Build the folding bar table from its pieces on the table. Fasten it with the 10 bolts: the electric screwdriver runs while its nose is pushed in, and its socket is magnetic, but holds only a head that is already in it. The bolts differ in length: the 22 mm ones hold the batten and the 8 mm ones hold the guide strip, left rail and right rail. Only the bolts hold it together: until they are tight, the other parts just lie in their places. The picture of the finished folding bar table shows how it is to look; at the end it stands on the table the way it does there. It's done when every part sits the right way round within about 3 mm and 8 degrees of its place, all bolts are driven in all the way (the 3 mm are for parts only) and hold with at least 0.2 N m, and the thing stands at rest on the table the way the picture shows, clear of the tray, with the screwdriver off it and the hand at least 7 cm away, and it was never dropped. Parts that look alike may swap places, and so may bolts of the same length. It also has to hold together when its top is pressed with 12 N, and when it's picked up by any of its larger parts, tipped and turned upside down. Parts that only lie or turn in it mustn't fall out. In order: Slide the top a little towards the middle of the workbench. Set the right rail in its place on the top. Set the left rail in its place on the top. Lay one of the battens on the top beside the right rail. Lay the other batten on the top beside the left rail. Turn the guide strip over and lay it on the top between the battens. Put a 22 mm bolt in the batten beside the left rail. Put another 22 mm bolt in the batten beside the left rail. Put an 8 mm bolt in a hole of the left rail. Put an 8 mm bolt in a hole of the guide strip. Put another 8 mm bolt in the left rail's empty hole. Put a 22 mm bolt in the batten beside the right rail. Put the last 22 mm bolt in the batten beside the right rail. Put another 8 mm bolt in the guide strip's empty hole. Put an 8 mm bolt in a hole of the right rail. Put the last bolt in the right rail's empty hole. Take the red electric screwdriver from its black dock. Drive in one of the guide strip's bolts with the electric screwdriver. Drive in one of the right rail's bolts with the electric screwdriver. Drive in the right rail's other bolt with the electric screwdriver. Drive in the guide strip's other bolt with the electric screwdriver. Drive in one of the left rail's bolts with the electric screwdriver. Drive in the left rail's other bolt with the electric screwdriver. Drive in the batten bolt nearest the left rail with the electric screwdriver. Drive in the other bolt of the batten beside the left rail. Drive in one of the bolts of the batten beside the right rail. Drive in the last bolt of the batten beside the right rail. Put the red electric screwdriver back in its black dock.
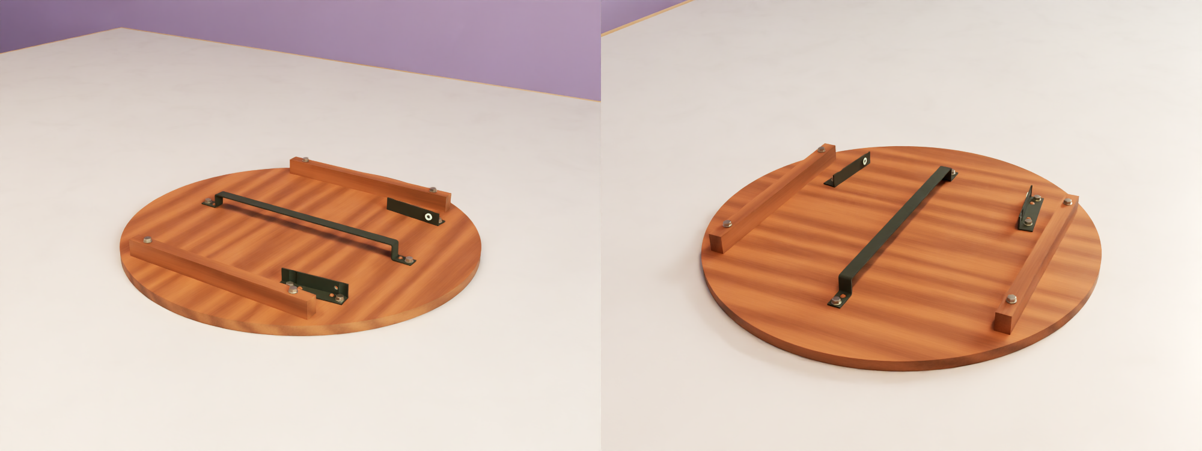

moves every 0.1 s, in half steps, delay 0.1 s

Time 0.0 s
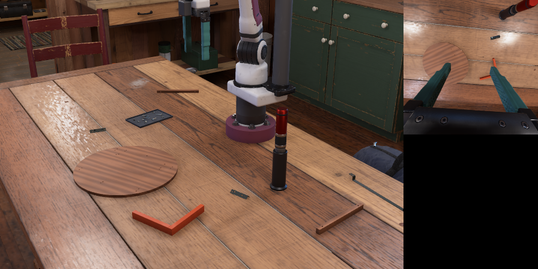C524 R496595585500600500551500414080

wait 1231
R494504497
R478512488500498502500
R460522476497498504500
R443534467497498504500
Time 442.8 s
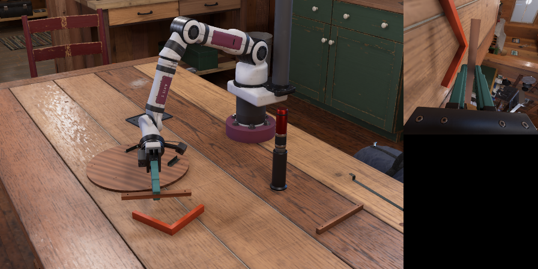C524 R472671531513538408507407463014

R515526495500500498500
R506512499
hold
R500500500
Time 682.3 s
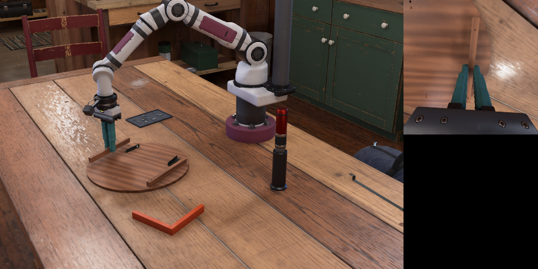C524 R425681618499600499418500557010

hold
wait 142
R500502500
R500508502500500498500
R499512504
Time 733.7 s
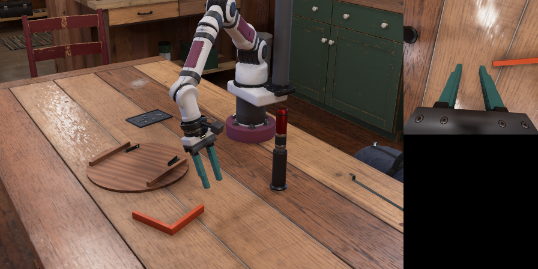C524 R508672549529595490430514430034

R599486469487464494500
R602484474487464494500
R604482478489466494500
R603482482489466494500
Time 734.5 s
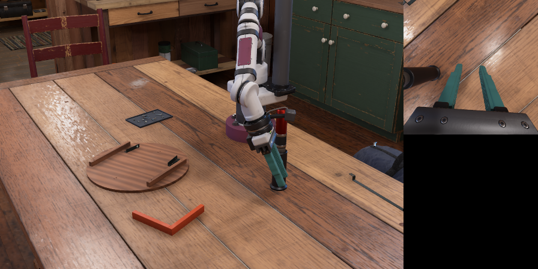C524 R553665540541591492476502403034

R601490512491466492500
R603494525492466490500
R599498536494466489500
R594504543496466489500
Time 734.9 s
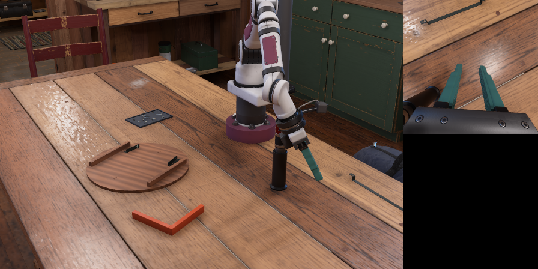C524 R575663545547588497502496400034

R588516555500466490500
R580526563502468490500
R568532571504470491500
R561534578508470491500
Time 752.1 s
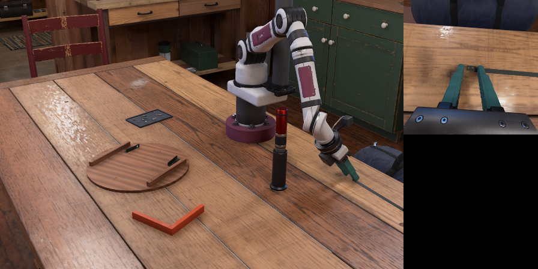C524 R606685580553580529548501412020

hold
hold
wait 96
R500484500
R500464500
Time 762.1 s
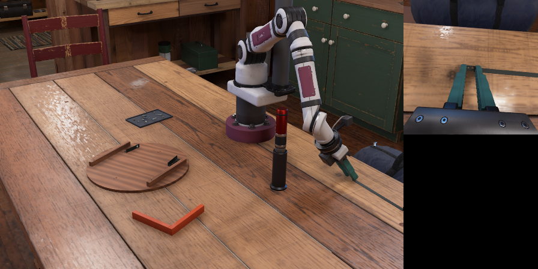C524 R606685580553580529548500412017

R499452496498500500500
R498448487496502499500
R498442477492504497500
R495438471489504496500
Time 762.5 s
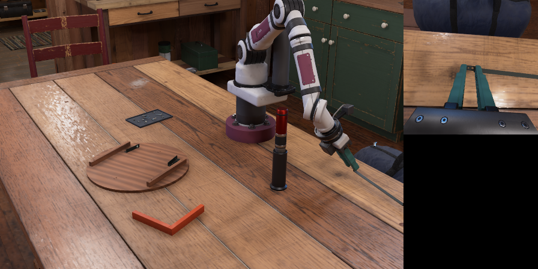C524 R605675579553580527547499412017

R492436468487506496500
R490436466487508496500
R486432463485508495500
R481426460483510495500
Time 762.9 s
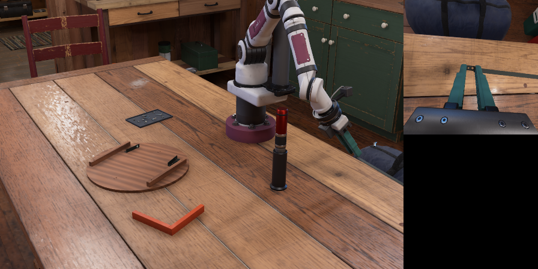C524 R604661572557581517542489410017

R477426459483512495500
R475426461483512495500
R468426464483512495500
R463430467484514497500
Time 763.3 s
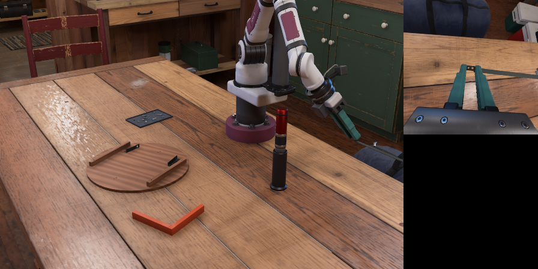C524 R599644563561580501534475409017

R459434468484516497500
R453438467484518497500
R441452465489520496500
R431468465492522497500
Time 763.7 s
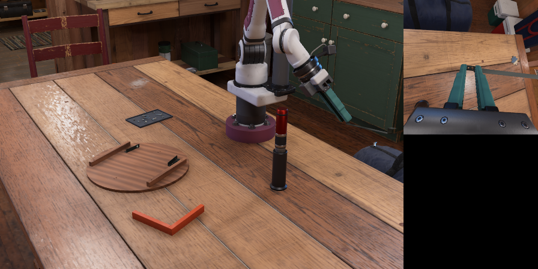C524 R589629556562577484522463410017

R427492466498524498500
R426516468504524499500
R434538472510522500500
R441556479514520501500
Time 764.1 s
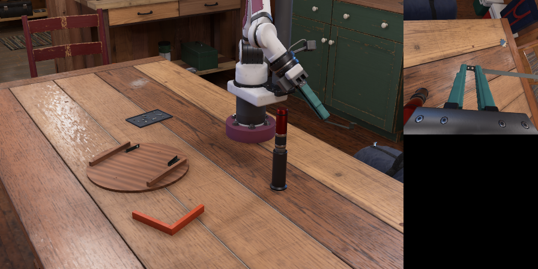C524 R573626548560575472505461408017

R446566484514518499500
R451572489516516499500
R456574496516514499500
R460574499517514497500
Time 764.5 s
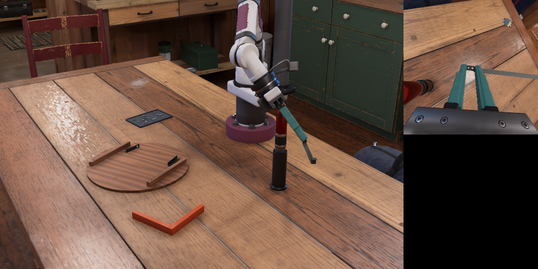C524 R561640544558577473492473404017

R465576504519512497500
R468580510519512497500
R475574512514510499500
R482566511513508498500
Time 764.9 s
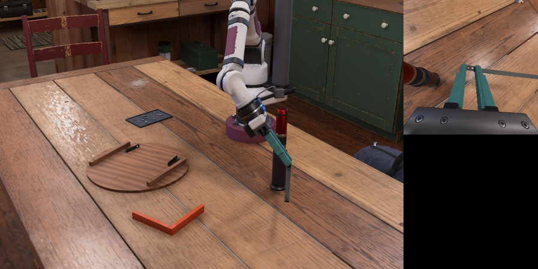C524 R553657545558579479482487402017

R483562513513506498500
R483558515513506498500
R488552512508506499500
R493546507506504499500
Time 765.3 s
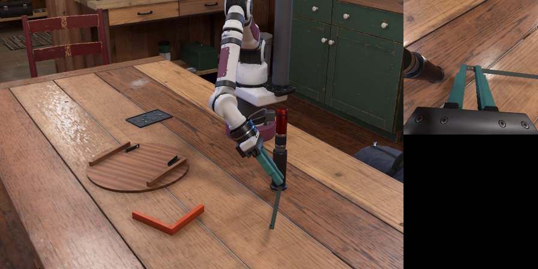C524 R549671548559579484477497403017

R497544504
R500542502
R500532502
R498522500
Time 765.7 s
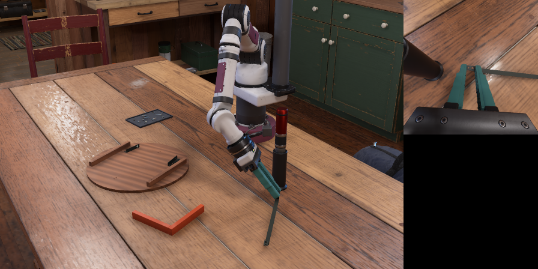C524 R548681549559579485476500403017

R498512500
R500504500504500501500
hold
hold
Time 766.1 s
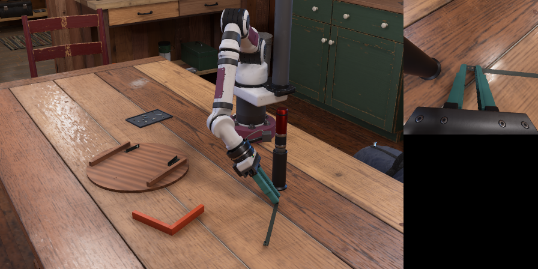C524 R548684549558580485476499403017

hold
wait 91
R500500500500500498517
hold
hold
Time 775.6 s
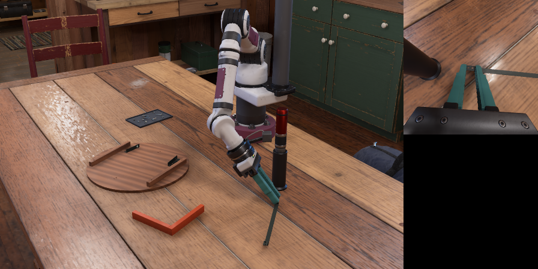C524 R548684549559580485476500403017

hold
hold
hold
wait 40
R500486502
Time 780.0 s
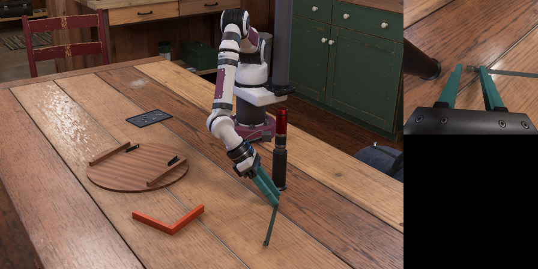C524 R548684549559579485476500403034

R500466502500500502490
R501446496495494503500
R502430490491486506500
R502428480483472513500
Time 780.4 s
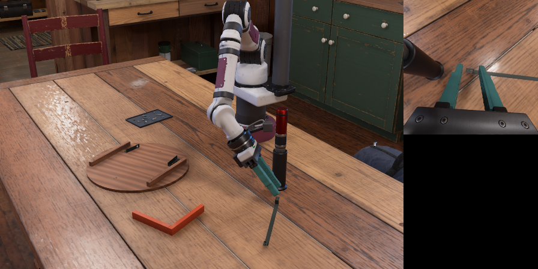C524 R548675548558580485479497402025

R501434470476458522500
R500446465471446527500
R500456465470442529500
R498468467474442530500
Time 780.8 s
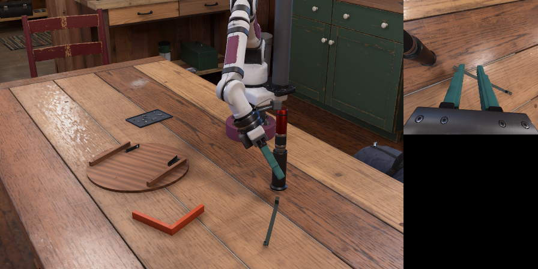C524 R548662542548587487515478404024

R495480471478440533500
R493498472482440533500
R491512474486442534500
R490528478490442533500
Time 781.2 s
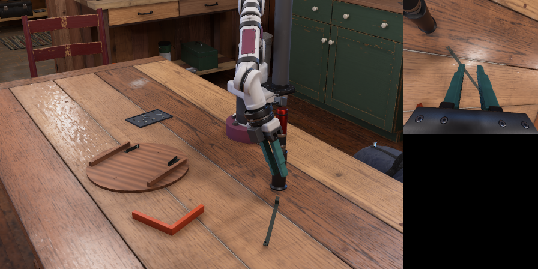C524 R547659536530595491562473426024

R489542480494442533500
R491558484500444533500
R490570490505450529500
R491564496504462523500
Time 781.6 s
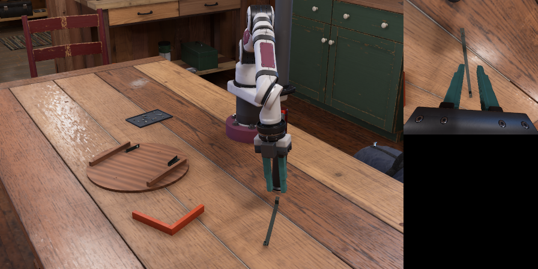C524 R545670532509600498592491461024

R494550499502478513500
R498530500501492506500
hold
hold
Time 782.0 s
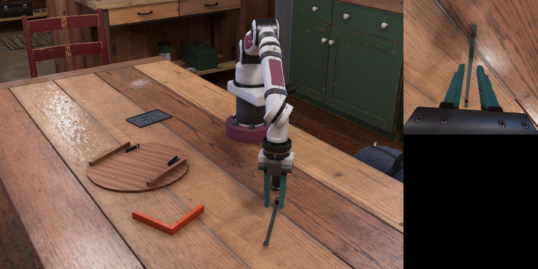C524 R544679532500600501597500475024

hold
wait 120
R500504500
R498514498
R497526495
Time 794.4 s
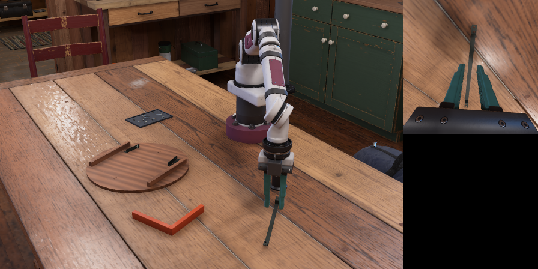C524 R544679532500600500597500474024

R496530497
R498526498
R500522500
R500516502
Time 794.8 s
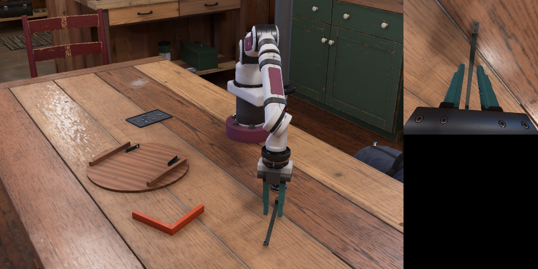C524 R543685531500600501597500474024

R500508500
hold
R500502500500500500476
hold
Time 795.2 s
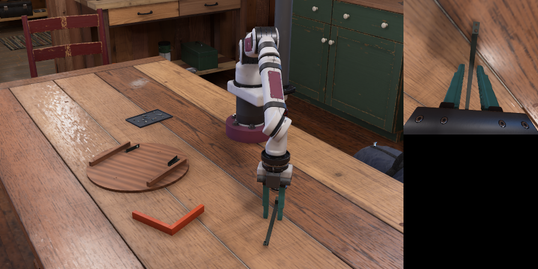C524 R543687531500600500597500474024

hold
hold
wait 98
R500500500
R500482500
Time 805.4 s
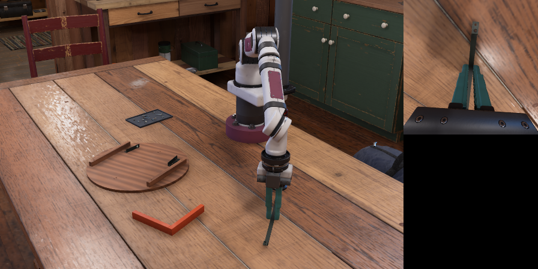C524 R543687531500600500597500474009

R502460500500500498500
R507446507503506486500
R513442517505512470500
R521448520506516456500
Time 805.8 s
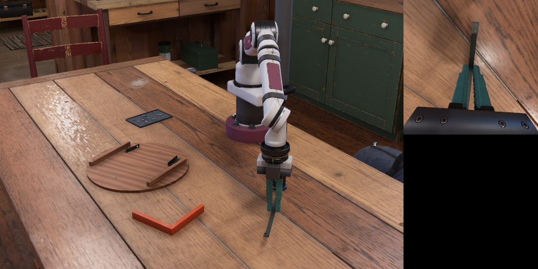C524 R544680532504600501596496472009

R529456519505516448500
R532462516502516445500
R534468514498514443500
R536478513496510442500
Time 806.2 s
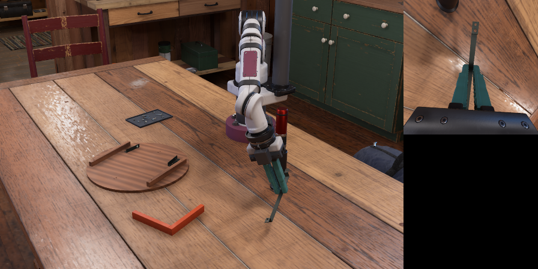C524 R549669536539592500585465461009

R537486511492508444500
R531494506485510447500
R523496498481516448500
R503494484476524455500
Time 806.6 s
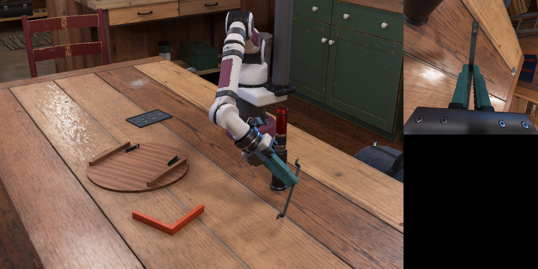C524 R557666538572569491560431459009

R481492470472532462500
R457484456473540471500
R437478446473544479500
R418478447476548486500
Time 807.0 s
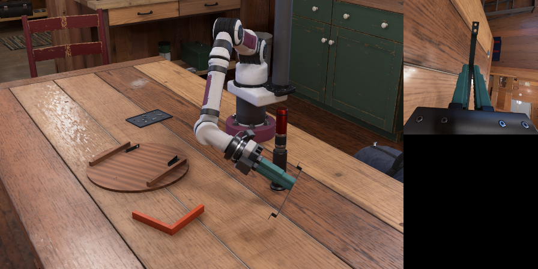C524 R553663532583541462528411465009

R405480450479550490500
R398484457481550492500
R392490466485548495500
R388496480488548500500
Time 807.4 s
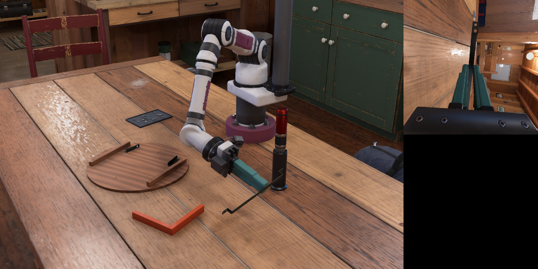C524 R534659521566525429509404474009

R390502492490548500500
R392512503493546503500
R394522511497544504500
R396534522501544506500
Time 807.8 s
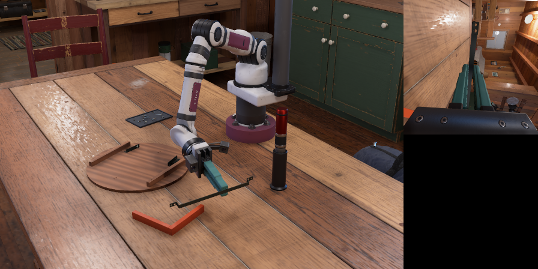C524 R509660519538519409501402480009

R401544529503542507500
R412550535505538507500
R424552537507532507500
R451550526505522505500
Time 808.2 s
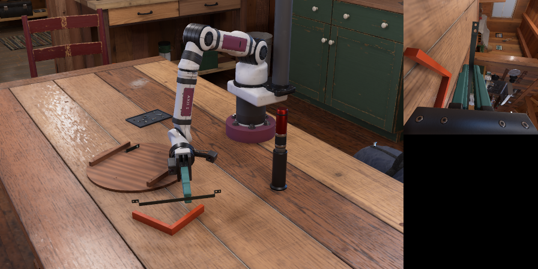C524 R488669525508521403499402479009

R477544514504512503500
R493526505
hold
hold
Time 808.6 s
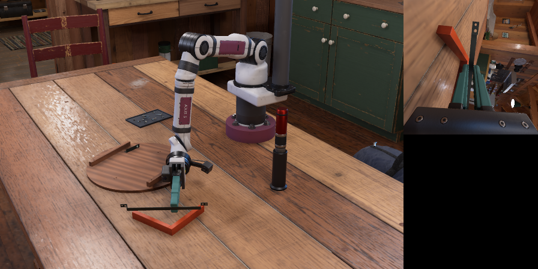C524 R481677528497524403499403476009

hold
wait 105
R500502500
R501508496
R501512494
